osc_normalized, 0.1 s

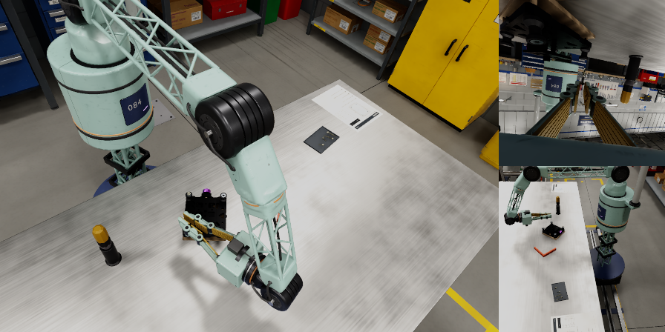R 533 -242 132, -99 12 -10, -12 -99 -2, 11. Base. Camera 877 -628 1011, -26 59 -76, 86 50 9

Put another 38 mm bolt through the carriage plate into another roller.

[0.001, 0.001, -0.003, 0.000, 0.000, 0.000, 1.00, 0.000, 0.000, 0.000]
